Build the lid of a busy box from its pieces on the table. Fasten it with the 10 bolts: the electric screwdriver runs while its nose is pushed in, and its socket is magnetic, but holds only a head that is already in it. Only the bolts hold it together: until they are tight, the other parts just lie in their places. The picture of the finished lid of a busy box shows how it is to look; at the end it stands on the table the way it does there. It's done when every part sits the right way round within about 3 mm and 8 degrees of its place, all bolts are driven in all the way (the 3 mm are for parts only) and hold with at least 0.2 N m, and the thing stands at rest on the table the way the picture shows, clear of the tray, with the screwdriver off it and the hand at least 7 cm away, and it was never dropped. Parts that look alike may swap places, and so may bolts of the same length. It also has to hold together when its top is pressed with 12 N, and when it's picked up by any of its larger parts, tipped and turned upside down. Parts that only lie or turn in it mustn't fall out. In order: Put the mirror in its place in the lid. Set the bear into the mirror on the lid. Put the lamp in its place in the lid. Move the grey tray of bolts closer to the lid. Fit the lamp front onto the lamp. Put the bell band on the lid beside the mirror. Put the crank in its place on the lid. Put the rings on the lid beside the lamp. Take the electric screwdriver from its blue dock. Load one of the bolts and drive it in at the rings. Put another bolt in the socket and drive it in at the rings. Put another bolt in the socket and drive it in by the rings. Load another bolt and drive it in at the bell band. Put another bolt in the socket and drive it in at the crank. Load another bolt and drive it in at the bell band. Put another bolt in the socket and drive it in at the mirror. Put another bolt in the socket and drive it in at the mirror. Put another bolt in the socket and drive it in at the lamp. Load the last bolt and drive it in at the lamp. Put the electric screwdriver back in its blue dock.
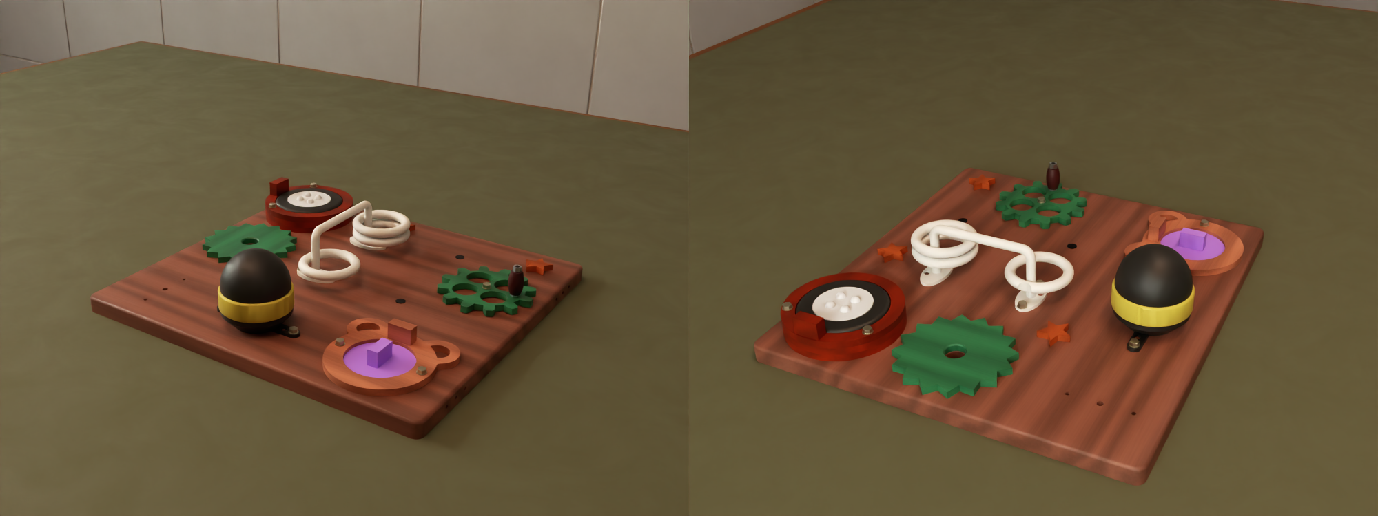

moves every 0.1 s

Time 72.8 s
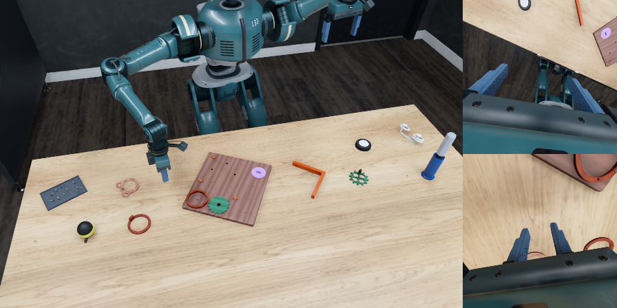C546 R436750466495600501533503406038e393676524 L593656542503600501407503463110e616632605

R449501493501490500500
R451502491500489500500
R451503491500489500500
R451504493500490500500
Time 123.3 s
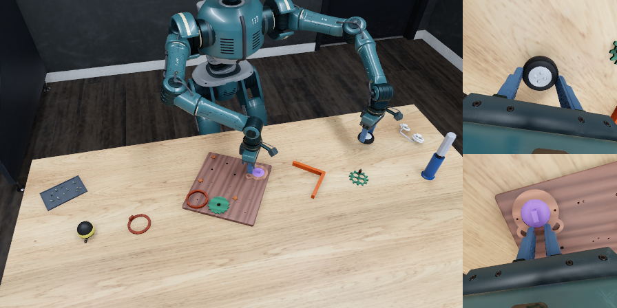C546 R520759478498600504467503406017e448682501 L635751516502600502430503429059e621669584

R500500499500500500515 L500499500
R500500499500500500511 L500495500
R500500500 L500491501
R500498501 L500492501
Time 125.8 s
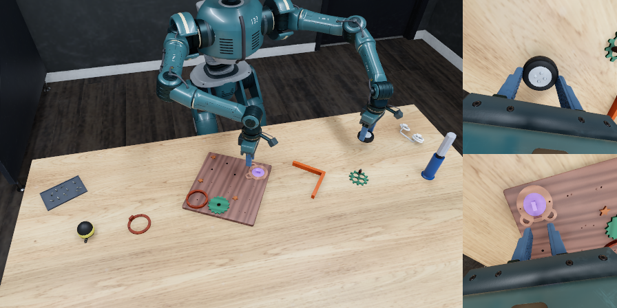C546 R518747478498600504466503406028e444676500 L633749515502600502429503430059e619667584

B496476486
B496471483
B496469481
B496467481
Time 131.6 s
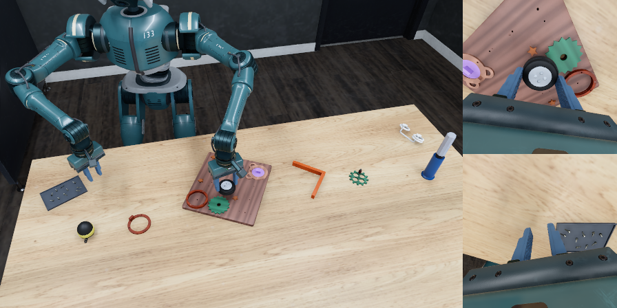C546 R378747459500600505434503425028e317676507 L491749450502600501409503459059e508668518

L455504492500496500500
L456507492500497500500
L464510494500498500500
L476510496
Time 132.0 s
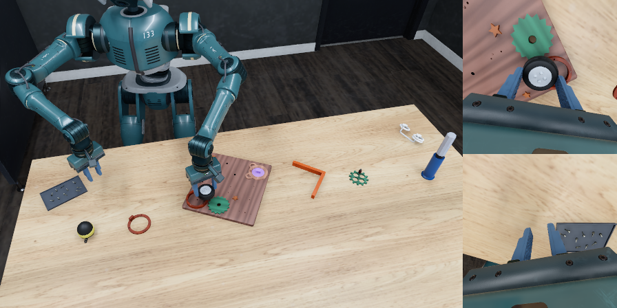C546 R377747459500600505434503425028e317676507 L473752447503600502411503455059e498670512

L488510498
L496507499
L500503500500499500500
hold
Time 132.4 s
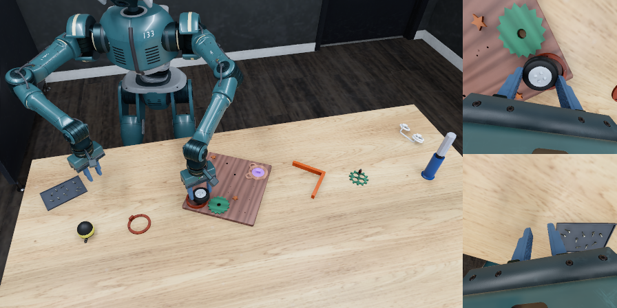C546 R378747459500600505434503425028e317676507 L470755446502600502411503454059e496671511

hold
hold
L500500500
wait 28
L499500500500499500500
L498501500500498500500
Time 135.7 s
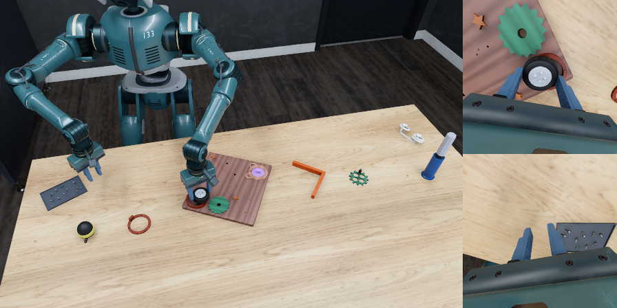C546 R378747459500600505434503425028e317676507 L470755446503600502412503453059e495672511

L497501500500496500500
L497500499500494500500
L496500499499492500500
L495501499499490500500
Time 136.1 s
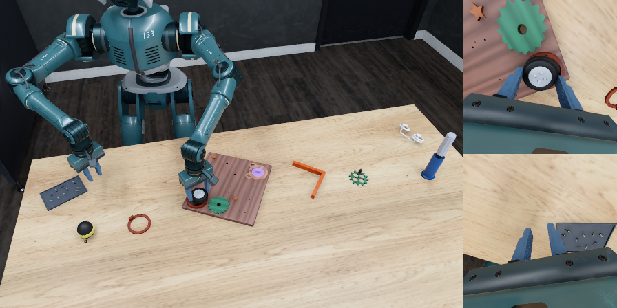C546 R377747459500600505434503425028e317676507 L468755446502600501417503445059e495672510

L495501499500491500500
L495500499500492500500
L497500499500494500500
L498500499500496500500
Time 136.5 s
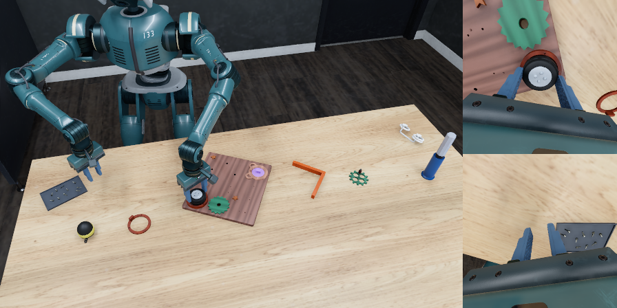C546 R378747459500600505434503425028e317676507 L466755446502600502423503436059e493672510

Le498497499
L500501500
hold
hold
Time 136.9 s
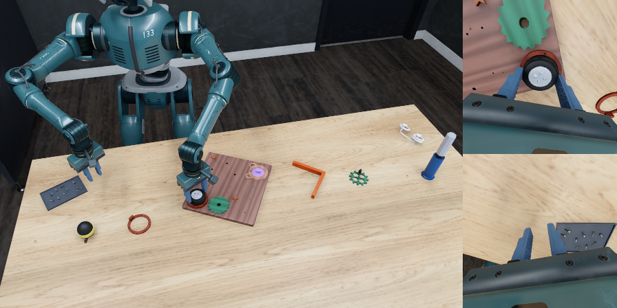C546 R377747459500600505434503425028e318675507 L466756446502600502424503435059e493671509

L499500500
L500501500
hold
L500501499
L499501500
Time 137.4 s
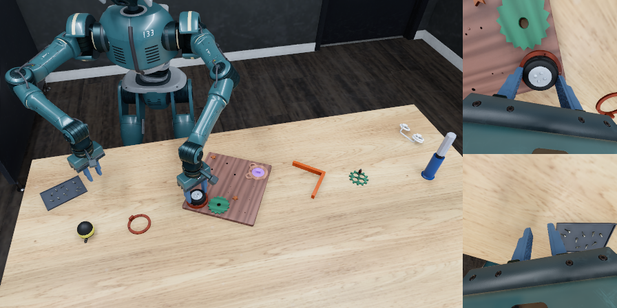C546 R378747459500600505434503425028e318675507 L466756445502600502424503435059e492672509

hold
L500501500
hold
L500501500
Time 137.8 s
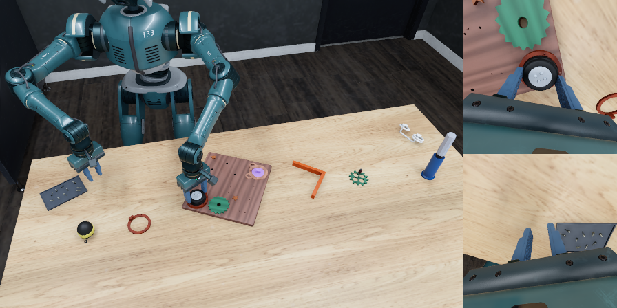C546 R378747459500600505434503425028e318675507 L466757445502600502424503435059e492672509

L500501500
hold
hold
L500501500
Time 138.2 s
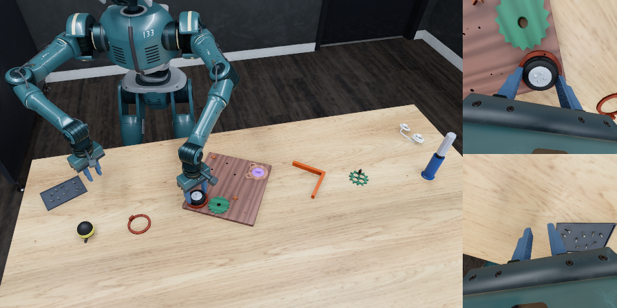C546 R378747459500600505434503425028e318675507 L466757445502600502424503435059e492672509

hold
L500501500
hold
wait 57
L500501501500502500500
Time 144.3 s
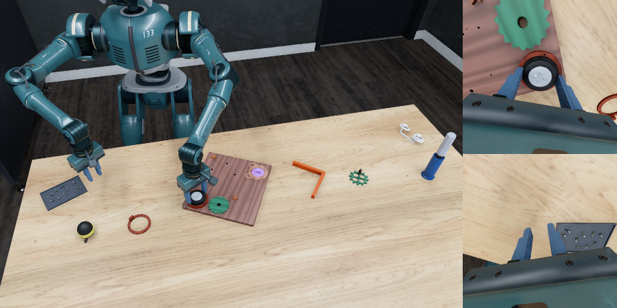C546 R378747459500600505434503425028e318675507 L466758445502600502424503435059e492672509

L500502500500504500500
L500502500500506500500
L500503500500509500500
L500503500500509500500
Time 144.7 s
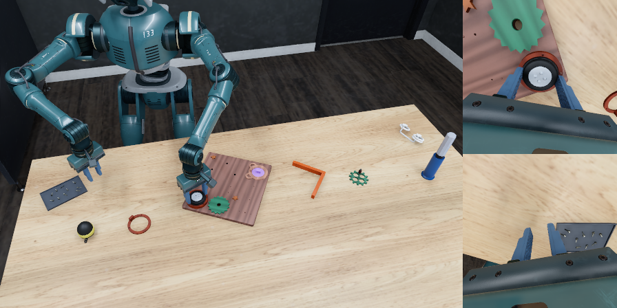C546 R378747459500600505434503425028e318675507 L466759445502600501417503444059e492673509

L500503500500508500500
L500502501500507500500
L500502501500505500500
L499502501500503500500
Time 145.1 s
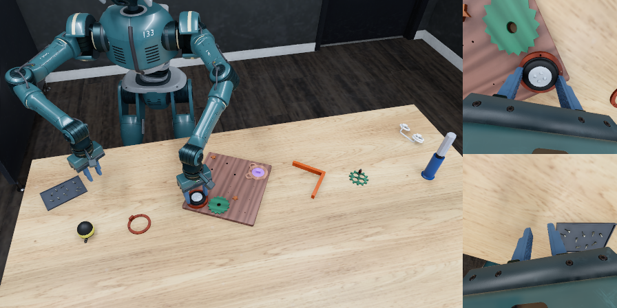C546 R377747459500600505434503425028e318675507 L466759445503600501413503451059e492674509

hold
hold
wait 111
R500500500500500500540 L499502500500500500514
R498500499500498500540 L499502500500500500511
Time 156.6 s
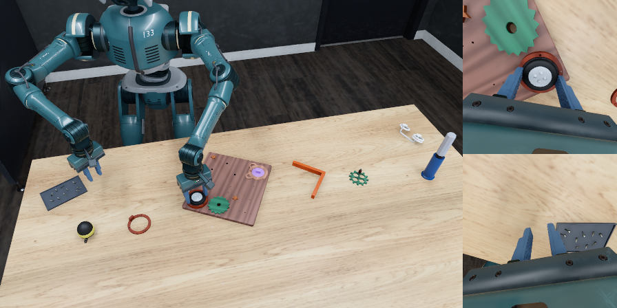C546 R378747459500600505434503425029e318675507 L466759445503600501412503452062e492674509

R496501499500494500540 L500502501
R492501498500488500540 L502500501
R487501497500482500540 L501496501
R482500495500477500540 L501489501
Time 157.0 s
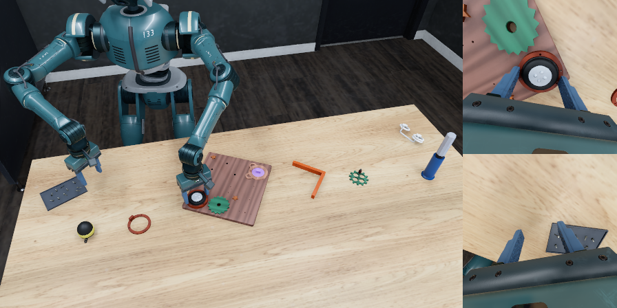C546 R374747459499600505448503415065e315675508 L466759446503600501412503452070e493673509

R479500495500472500540 L500482500
R478500495500470500536 L499478499
R479500495500470500500 L499478499
R478501495500470500500 L500483500
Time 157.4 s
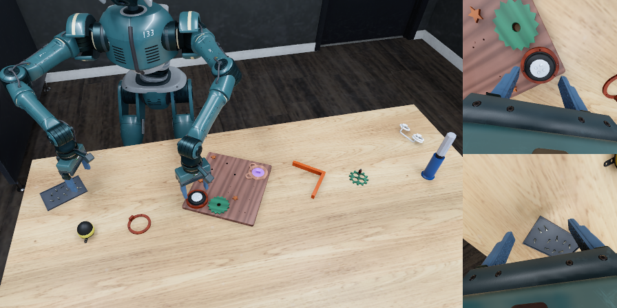C546 R365747458497600504489503401101e311675510 L466750446503600501412503452070e494668510

R477502495500469500500 L500490500
R477502494500469500500 L500495500
R478501494500470500500
R480500496500473500500
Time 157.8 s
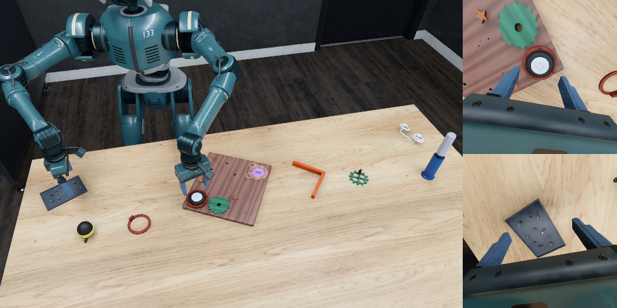C546 R354748457496600502534503406110e306676513 L466747446503600501412503452070e495667510

R482500497500477501500
R487500497500483501500
R492500498500489500500
R496500500500495500500
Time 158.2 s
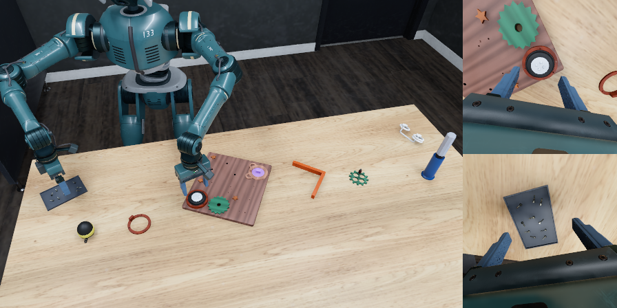C546 R347747457495600501558503419110e304676514 L466747446503600501412503452070e495667510

hold
R500500500
hold
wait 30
R498501501
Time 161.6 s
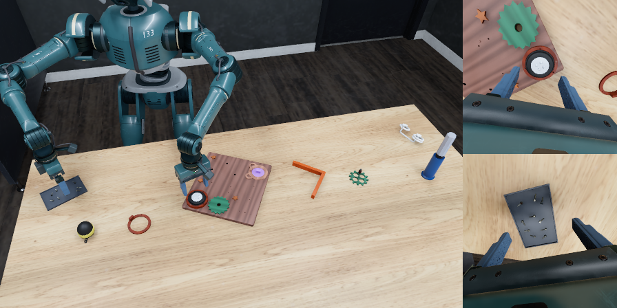C546 R347747457495600501559504419110e304676514 L466747446503600501412503452070e495667510

R495504502
R493510503
R492516503500501500500
R493523503
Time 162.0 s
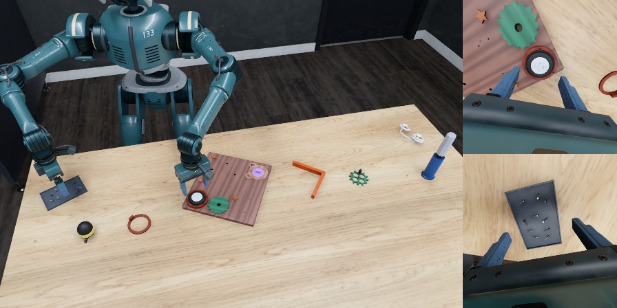C546 R344751458495600501558504419110e303678516 L466747446503600501412503452070e495667510

R495527503
R498525502
R500520500
R501512500
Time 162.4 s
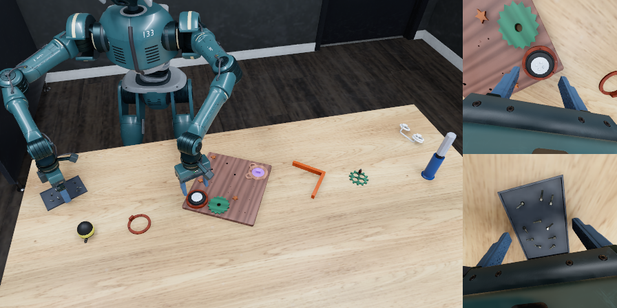C546 R343762459495600501558504418110e303682516 L466747446503600501412503452070e495667510

R500506500
R500502499
hold
hold
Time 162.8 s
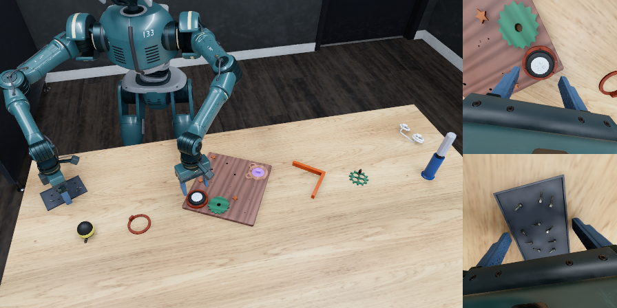C546 R343764458495600501558504419110e304683515 L466747446503600501412503452070e495667510

R500500501500500500460
R500500501500500500460
R500500500500500500460
R500500500500500500460
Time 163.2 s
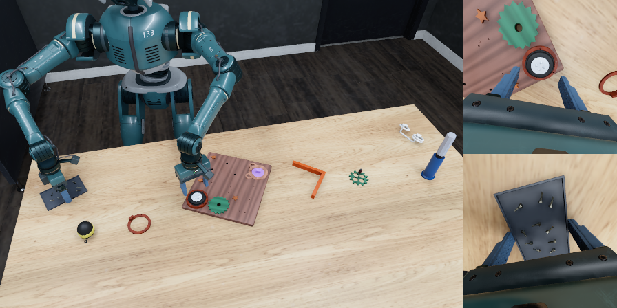C546 R343764459495600501558503419096e304683516 L466747446503600501412503452070e495667510

R499500500500500500490
R499500500500500500490
R499500500500500500490
hold
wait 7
